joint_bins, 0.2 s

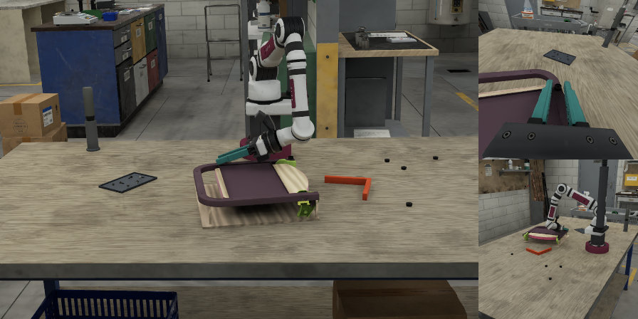R joints -18 56 111 -89 90 -39, 318 -118 83, -10 -93 -35, -99 11 0, 23. Camera 2108 45 635, -95 -6 -29, -5 100 -3

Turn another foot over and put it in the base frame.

128 126 129 128 129 127 96
